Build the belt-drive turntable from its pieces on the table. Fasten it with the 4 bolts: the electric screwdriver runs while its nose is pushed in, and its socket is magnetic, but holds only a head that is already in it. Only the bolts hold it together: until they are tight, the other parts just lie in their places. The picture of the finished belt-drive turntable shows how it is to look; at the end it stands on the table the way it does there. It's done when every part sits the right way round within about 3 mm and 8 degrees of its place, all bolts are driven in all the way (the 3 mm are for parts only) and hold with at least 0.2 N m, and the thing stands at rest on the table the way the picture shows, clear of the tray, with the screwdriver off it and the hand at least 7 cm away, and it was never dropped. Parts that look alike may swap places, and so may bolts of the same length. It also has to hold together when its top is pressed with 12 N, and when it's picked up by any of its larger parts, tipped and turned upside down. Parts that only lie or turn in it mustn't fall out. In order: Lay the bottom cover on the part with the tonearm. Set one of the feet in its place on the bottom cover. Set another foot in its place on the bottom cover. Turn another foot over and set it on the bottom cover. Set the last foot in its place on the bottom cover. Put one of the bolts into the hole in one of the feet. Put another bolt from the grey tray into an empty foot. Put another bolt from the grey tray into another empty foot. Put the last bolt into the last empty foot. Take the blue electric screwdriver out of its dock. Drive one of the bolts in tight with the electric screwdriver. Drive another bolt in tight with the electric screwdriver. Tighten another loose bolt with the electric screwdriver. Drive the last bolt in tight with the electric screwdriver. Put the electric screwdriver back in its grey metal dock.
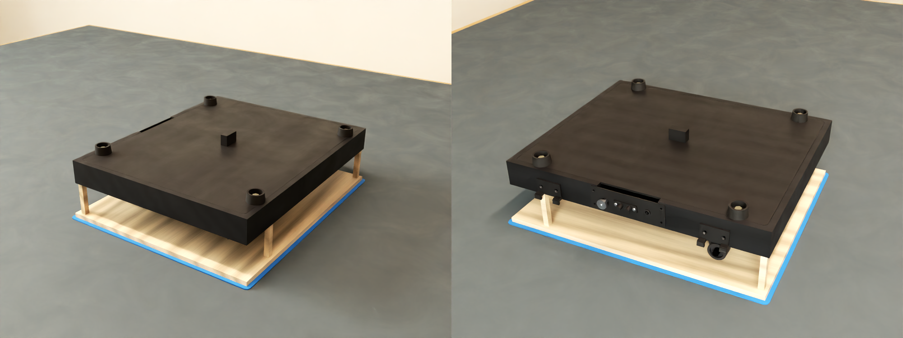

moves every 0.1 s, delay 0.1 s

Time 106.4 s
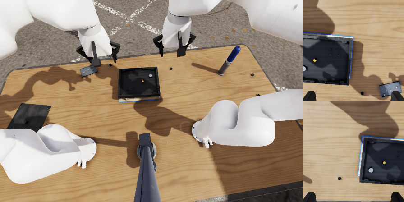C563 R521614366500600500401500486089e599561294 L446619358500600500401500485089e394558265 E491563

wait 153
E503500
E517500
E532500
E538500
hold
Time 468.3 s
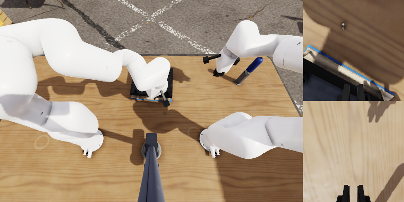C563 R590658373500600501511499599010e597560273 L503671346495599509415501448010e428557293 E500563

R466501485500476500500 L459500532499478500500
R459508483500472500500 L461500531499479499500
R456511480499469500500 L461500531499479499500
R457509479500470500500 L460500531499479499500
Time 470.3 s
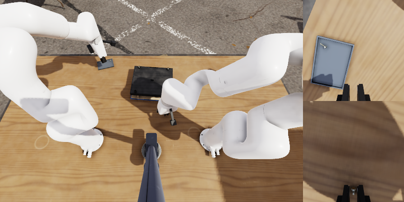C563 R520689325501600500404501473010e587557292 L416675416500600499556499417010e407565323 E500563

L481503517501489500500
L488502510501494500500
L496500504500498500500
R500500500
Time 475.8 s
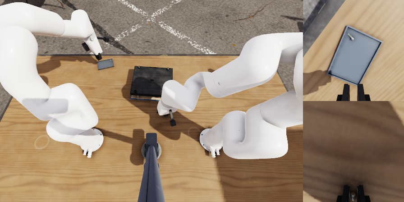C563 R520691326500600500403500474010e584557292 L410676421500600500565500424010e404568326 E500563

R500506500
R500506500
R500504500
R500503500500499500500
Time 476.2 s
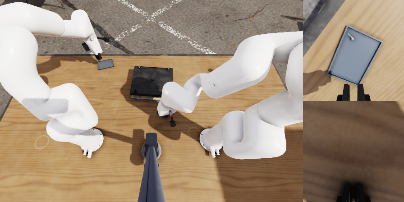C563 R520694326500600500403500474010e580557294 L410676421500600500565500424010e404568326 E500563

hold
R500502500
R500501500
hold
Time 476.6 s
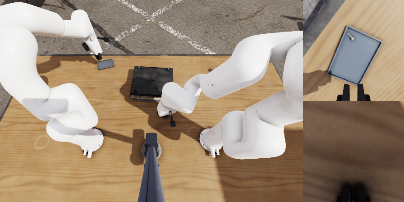C563 R520695326500600500404500473010e579557294 L410676421500600500565500424010e404568326 E500563

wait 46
R500501500500500500490
hold
hold
hold
hold
hold
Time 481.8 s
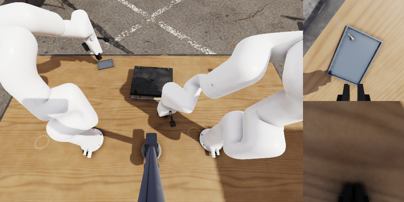C563 R520695326500600500404500473007e579557294 L410676421500600500565500424010e404568326 E500563

hold
hold
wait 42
R500497500
R501492500499501500500
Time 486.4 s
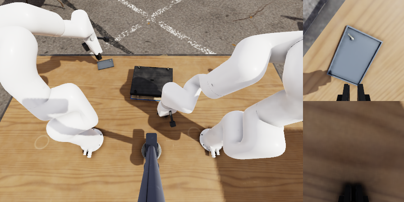C563 R520695326500600500404500473006e579557294 L410676421500600500565500424010e404568326 E500563

R500483503496504500500
R501475505492507498500
R502466509486513497500
R503460513481518497500
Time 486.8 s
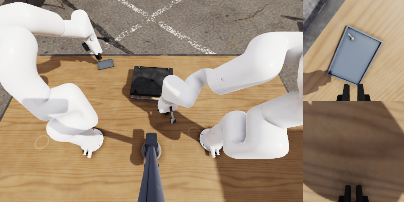C563 R521687327501600492402499481006e587557292 L410676421500600500565500424010e404568326 E500563

R502457517476521499500
R502460517474521500500
R502466518473522502500
R502475517473523504500
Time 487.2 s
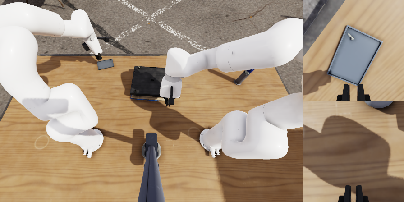C563 R522669334494591460401499512006e590557293 L410676421500600500565500424010e404568326 E500563

R502484519473524507500
R501491521474525510500
R501496520475525513500
R501498521476525515500e455512531
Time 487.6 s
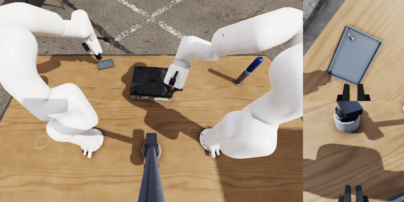C563 R523663341467569436411500546006e578557300 L410676421500600500565500424010e404568326 E500563

R501499521478523516500
R501501522481523518500
R501505521484521517500
R501510517487519515500
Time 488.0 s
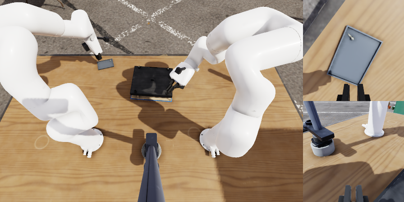C563 R523664351429533438434500575006e559566318 L410676421500600500565500424010e404568326 E500563

R500512511491513511500
R501514506495508506500
R500512503497503503500
R501507501499501501500
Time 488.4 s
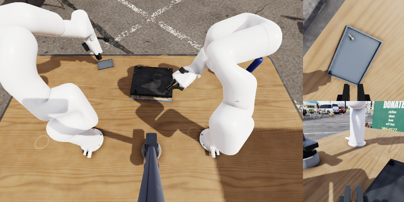C563 R523668354419520445444500583006e556572327 L410676421500600500565500424010e404568326 E500563

R500503501
hold
R500501500
hold
hold
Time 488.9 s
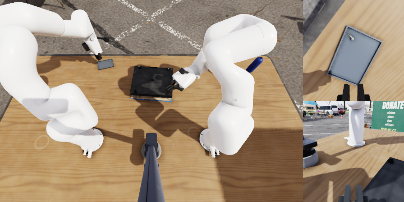C563 R523670354419520445444500583006e555574329 L410676421500600500565500424010e404568326 E500563

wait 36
R500502500
R500504499
R500505499
R500505500
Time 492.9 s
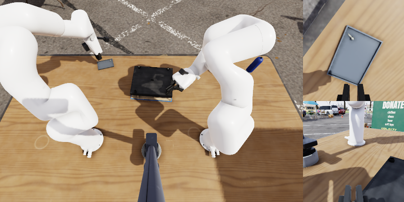C563 R523671354419520445444500583006e555574329 L410676421500600500565500424010e404568326 E500563

R500504500
R500503500
R500502501
R500502501
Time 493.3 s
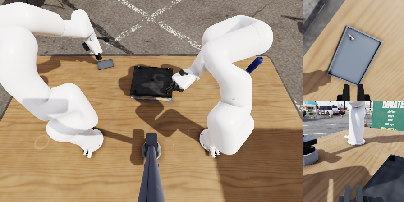C563 R523673354419520445444500583006e554575330 L410676421500600500565500424010e404568326 E500563

R500501500
R500501499
R500501500
R500501500
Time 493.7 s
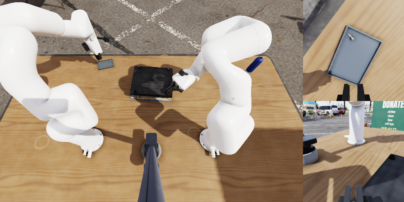C563 R523673354419520445444500583006e554576331 L410676421500600500565500424010e404568326 E500563

R500501500
hold
R500502500
hold
R500501500
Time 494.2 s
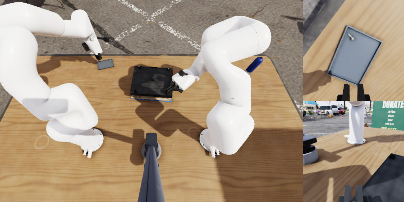C563 R523674354419520445444500583006e554576331 L410676421500600500565500424010e404568326 E500563

R500501500
R500502500
hold
hold
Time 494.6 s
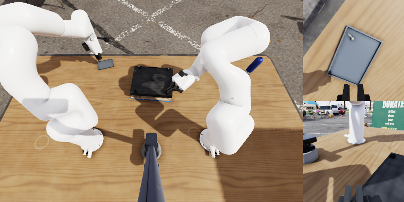C563 R523674354419520445444500583006e554577332 L410676421500600500565500424010e404568326 E500563

hold
hold
hold
hold
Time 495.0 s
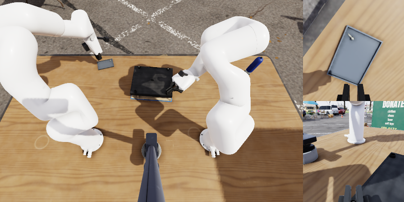C563 R523674354419520445444500583006e554577332 L410676421500600500565500424010e404568326 E500563

hold
hold
hold
hold
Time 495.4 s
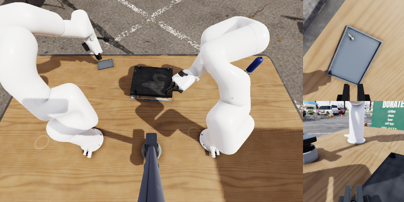C563 R523674354419520445444500583006e554577332 L410676421500600500565500424010e404568326 E500563

hold
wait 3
R500500500500500500514
R500500500500500500509
hold
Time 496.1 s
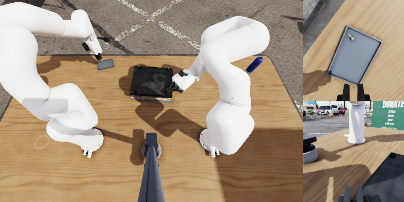C563 R523674354419520445444500583009e554577332 L410676421500600500565500424010e404568326 E500563

hold
hold
R500498500
R501495501e499499497
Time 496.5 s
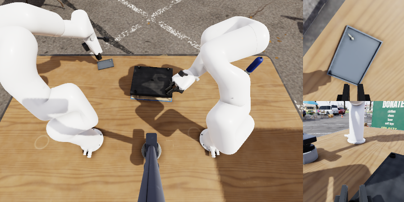C563 R523674354419520445444500583015e554577332 L410676421500600500565500424010e404568326 E500563

R504489503
R506485504
R506485505
R505491503
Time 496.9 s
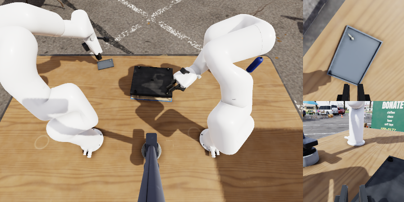C563 R525669355419520445444500583015e555575330 L410676421500600500565500424010e404568326 E500563

R503495502
hold
hold
hold
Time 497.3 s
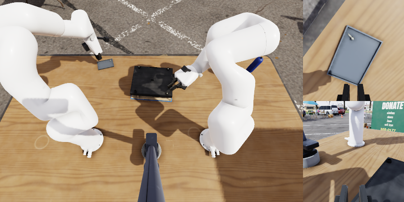C563 R526668356419520445444500583015e557573329 L410676421500600500565500424010e404568326 E500563

hold
hold
hold
hold
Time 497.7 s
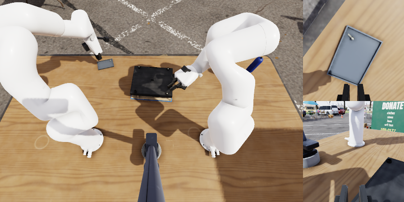C563 R526668356419520445444500583015e557573329 L410676421500600500565500424010e404568326 E500563

hold
hold
hold
hold
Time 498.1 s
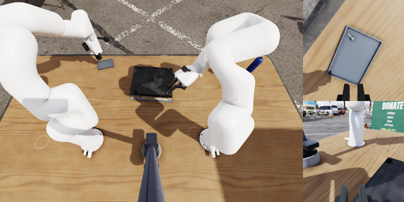C563 R526668356419520445444500583015e557573329 L410676421500600500565500424010e404568326 E500563

hold
hold
hold
hold
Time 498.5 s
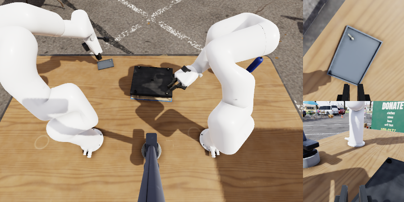C563 R526668356419520445444500583015e557573329 L410676421500600500565500424010e404568326 E500563

hold
hold
hold
hold
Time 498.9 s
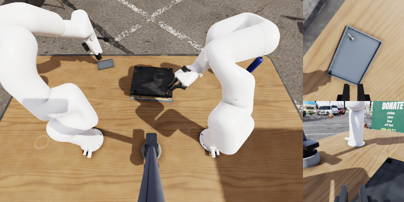C563 R526668356419520445444500583015e557573329 L410676421500600500565500424010e404568326 E500563

hold
hold
hold
hold
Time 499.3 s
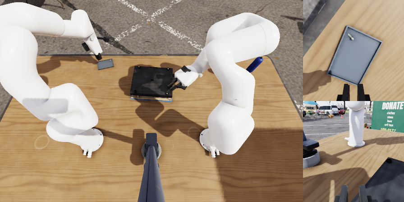C563 R526668356419520445444500583015e557573329 L410676421500600500565500424010e404568326 E500563

hold
hold
hold
hold
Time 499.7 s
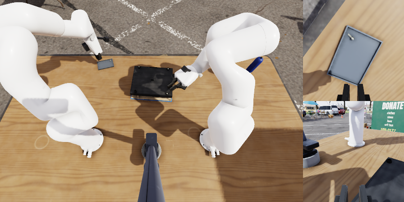C563 R526668356419520445444500583015e557573329 L410676421500600500565500424010e404568326 E500563

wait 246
R500498500 L500499500
R500494501 L500496500
R502490501501501499537 L500492500500501500500
R509485502502502497500 L501487500500505500500
R518481504503504495500 L502486500500510500500
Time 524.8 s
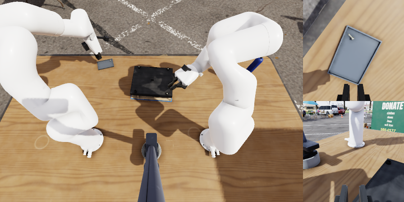C563 R526665356419520446445500583015e558572327 L410674421500600500565500424010e405567325 E500563

R529481507506508490500e528475466 L503490502501517500500
R537484508507510486500 L504497502500524500500
R545486510508512483500 L506503503500531500500
R548488510508512482500 L507506504500535500500
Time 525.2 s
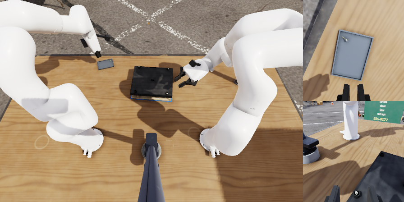C563 R538658359417535457454500589042e570562314 L412670421500600500544500410010e405567324 E500563

R552489513508513481500 L506509503500535500500
R552489515507513480500 L505507503500534500500
R552488516506513479500 L505508503500533500500
R553487515505513479500 L505508503500534500500
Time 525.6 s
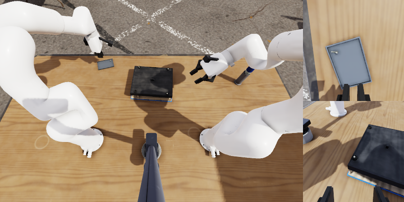C563 R560653364423560477472501596052e599559288 L414673423500600500494500400010e402568327 E500563

R551488514504513479500 L507508503500534500500
R551488514503513479500 L506507503500535500500
R548488513501512479500 L506508503500535500500
R546489512500511480500 L506507504500533500500
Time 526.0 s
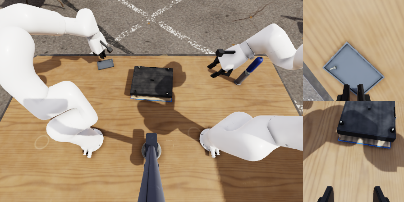C563 R582648370442581496493500600052e603561273 L417677424500600499444500417010e399571329 E500563

R548489513499512480500 L507507503500533500500
R551489514498513479500 L506508503500534500500e490508506
R551489514497513479500 L506508503500534500500
R552489513496513479500 L507509503500534500500
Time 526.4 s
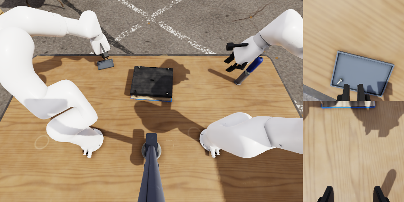C563 R603643376468595504512500599052e598560272 L419680426500600500411500455010e396574332 E500563

R551489512495513479500 L507510503501530500500
R550489511494512480500 L504513502500523500500
R551488511493512480500 L503514501500516500500
R548489510492512481500 L501513501500509500500
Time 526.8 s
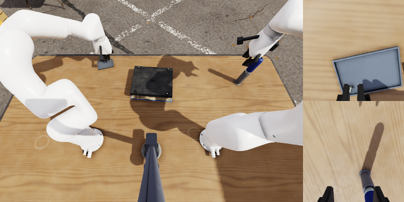C563 R626638381497600501531500595052e593558281 L422685427500600500400500498010e393578335 E500563

R539493509493510484500 L500510500500504500500
R532497508494509487500 L500507500
R520500505496506492500
R509501502498502496500
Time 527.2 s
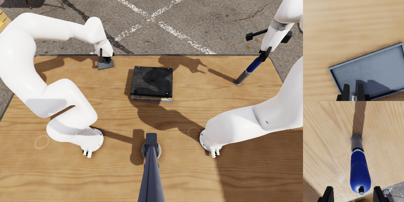C563 R644635384519598490546500589052e589557294 L422689427500600500400500507010e392580337 E500563

R504501501
L500500500
hold
hold
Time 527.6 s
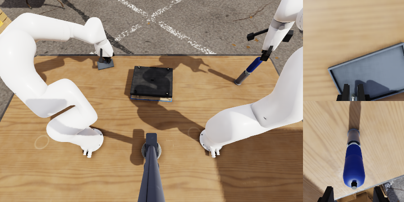C563 R646635385522597488548500588052e588557297 L422689427500600500400500507010e392580337 E500563

hold
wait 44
L500503500
L501506500
L501508500
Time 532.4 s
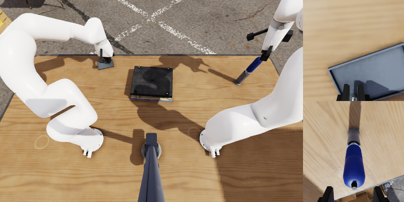C563 R646635385522597488548500588052e588557297 L422690427500600500400500507010e392580338 E500563

L500507501
L499506501
L499505500
L501503501
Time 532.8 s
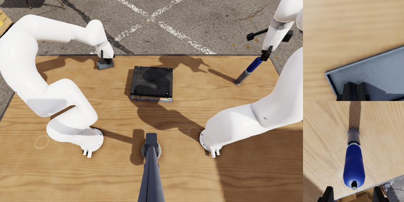C563 R646635385522597488548500588052e588557297 L422693427500600500400500507010e392582339 E500563

L500502502
L500501504
L500501504
hold
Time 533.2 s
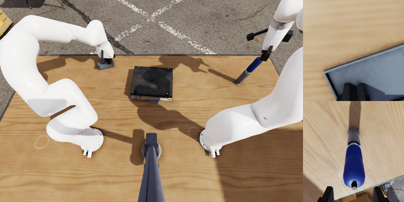C563 R646635385522597488548500588052e588557297 L422694428500600500400500507010e392583340 E500563

L501500501
L501501501
hold
hold
